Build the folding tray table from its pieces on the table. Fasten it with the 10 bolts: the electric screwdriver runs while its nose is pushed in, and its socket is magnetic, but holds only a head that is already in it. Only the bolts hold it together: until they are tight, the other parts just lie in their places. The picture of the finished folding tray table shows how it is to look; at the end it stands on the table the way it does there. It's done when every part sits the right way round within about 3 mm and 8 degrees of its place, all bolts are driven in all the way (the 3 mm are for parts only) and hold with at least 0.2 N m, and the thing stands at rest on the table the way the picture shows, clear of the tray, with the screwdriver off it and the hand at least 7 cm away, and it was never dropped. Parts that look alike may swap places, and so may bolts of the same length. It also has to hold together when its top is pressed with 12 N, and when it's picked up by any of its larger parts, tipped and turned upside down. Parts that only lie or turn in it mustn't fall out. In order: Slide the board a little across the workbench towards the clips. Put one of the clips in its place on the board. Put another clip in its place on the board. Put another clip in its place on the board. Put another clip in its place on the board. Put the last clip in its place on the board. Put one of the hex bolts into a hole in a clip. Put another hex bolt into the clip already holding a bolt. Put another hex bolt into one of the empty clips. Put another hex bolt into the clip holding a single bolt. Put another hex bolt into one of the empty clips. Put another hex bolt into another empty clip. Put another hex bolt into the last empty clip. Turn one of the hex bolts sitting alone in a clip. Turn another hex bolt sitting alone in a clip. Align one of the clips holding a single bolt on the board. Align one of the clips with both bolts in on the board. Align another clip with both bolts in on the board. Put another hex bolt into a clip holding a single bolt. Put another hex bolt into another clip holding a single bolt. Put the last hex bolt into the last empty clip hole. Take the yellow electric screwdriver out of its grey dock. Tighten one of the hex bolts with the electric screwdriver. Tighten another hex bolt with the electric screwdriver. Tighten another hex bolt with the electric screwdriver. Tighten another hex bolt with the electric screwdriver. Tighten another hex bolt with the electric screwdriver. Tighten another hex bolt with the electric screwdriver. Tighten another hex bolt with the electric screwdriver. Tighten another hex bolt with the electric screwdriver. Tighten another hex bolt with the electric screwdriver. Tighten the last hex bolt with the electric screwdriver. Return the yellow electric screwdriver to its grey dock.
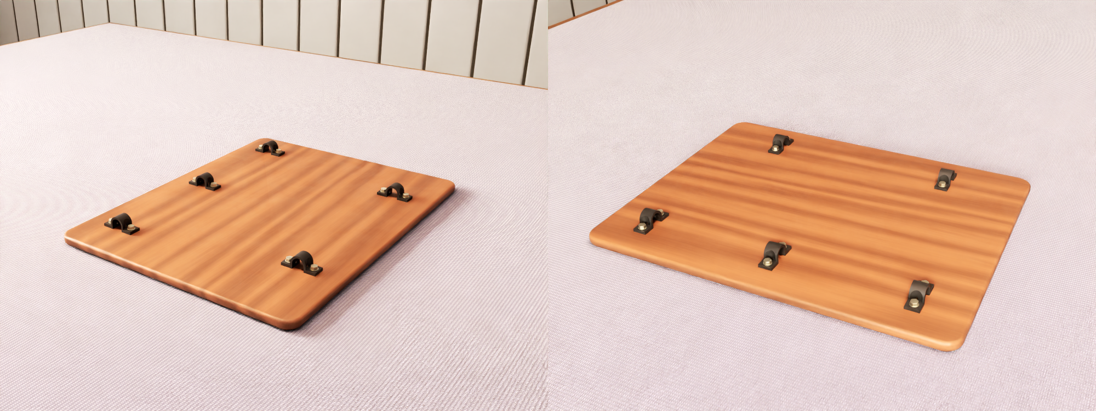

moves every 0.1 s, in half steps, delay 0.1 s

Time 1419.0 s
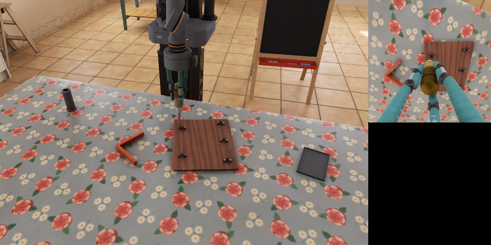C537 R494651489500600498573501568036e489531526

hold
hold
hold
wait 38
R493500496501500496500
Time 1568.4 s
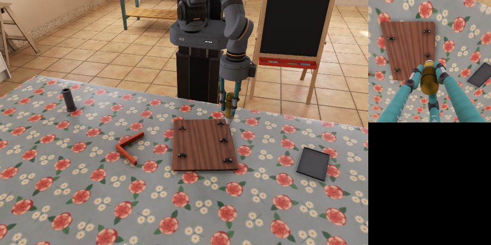C537 R542651469500600499573501568036e526538511

hold
hold
hold
hold
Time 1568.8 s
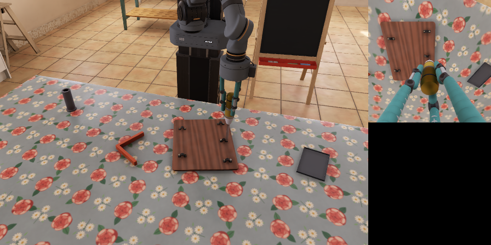C537 R542651469500600499573501568036e527538511

hold
hold
hold
hold
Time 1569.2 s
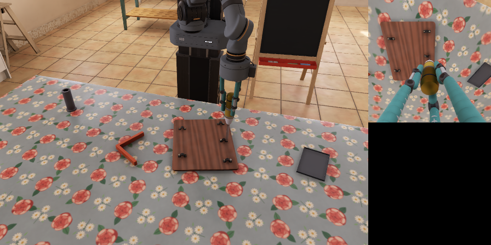C537 R542651469500600499573501568036e527538511

hold
hold
hold
hold
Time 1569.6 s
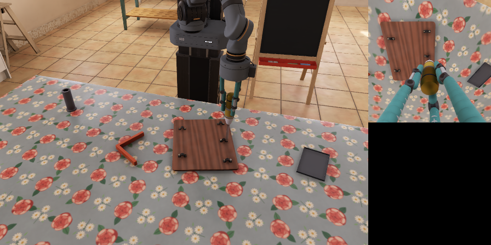C537 R542651469500600499573501568036e527538511

hold
hold
hold
hold
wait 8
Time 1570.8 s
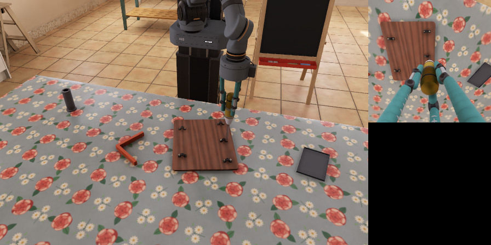C537 R542651469500600499573501568036e527538511

hold
hold
R501506503
hold
R500506500
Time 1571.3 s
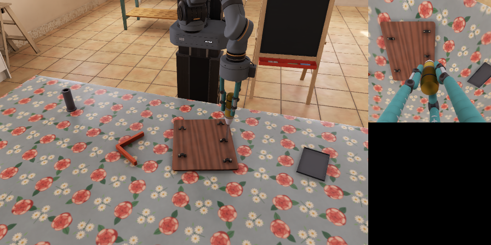C537 R542651469500600499573501568036e527538511

R500506500
hold
R499508502
hold
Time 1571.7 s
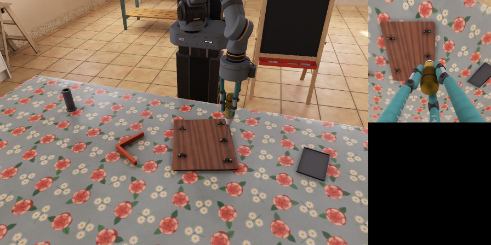C537 R542651469500600499573501568036e527539511

R502506501
hold
R500508500
hold
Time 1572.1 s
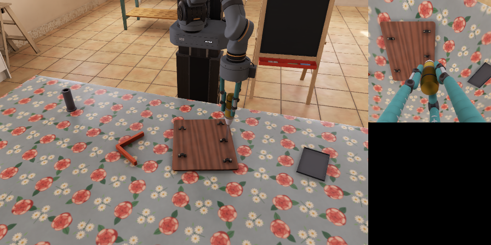C537 R542651469500600499573501568036e527539511

hold
hold
hold
hold
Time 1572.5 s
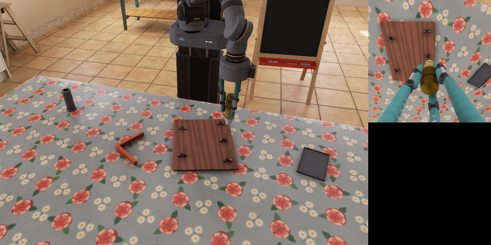C537 R542651469500600499573501568036e527539511

R502508501
hold
hold
hold
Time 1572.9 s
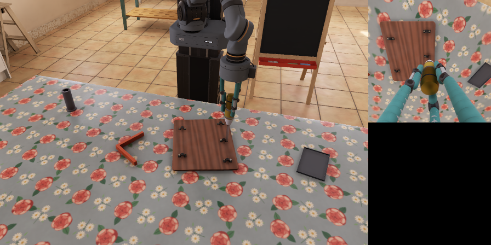C537 R542652469500600499573501568036e527539511

hold
hold
hold
hold
R500508500
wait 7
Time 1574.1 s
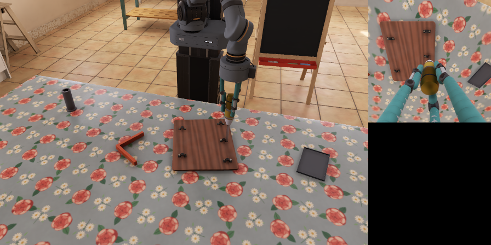C537 R542652469500600499573501568036e527539510

hold
hold
hold
hold
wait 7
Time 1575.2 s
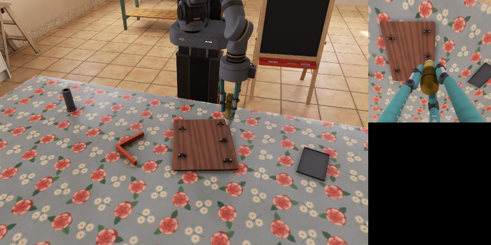C537 R542652469500600499573501568036e527539510

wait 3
R502508501
R510504501501500504500
R519498500501500511500
R525502500499500516500
R527506500498502518500
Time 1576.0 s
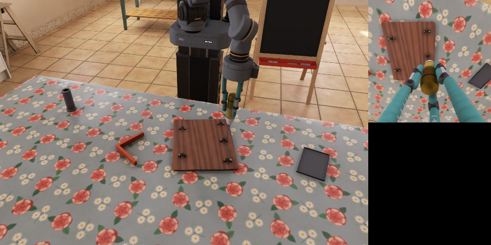C537 R545651468493600499573505568036e533540511

R527508500499500516500
R528508498499500516500
R528510498499500516500
R529510501498500518500
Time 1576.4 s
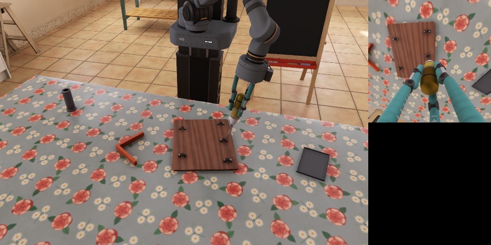C537 R552652468476597499571518568036e545545510

R527512500498500518500
R528512498499498516500
R524512497500498515500
R524510497498500514500
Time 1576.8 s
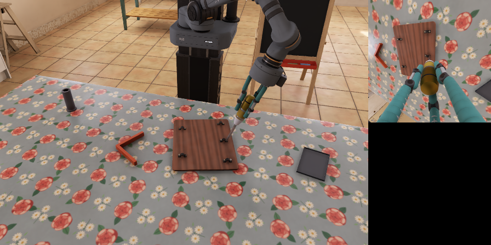C537 R557653468461592499568529568036e557554509

R521510498498500512500
R517508499497500510500
R513502500
R507494498497498501500
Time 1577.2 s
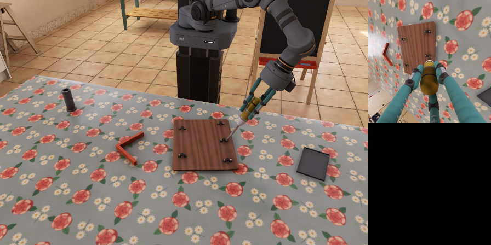C537 R561655469453588499565535567036e564560510

R501484498501498498500
R493476502501500496500
R479468500500500487500
R463464499501500477500
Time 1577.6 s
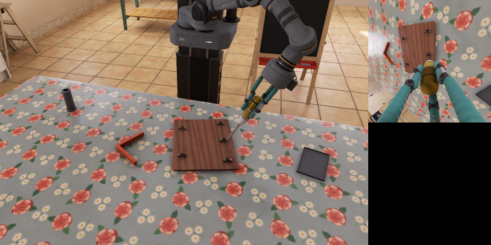C537 R561652468456590498565534568036e560554511

R439466495502500467500
R422474494502500461500
R418480493502500459500
R425480491504500461500
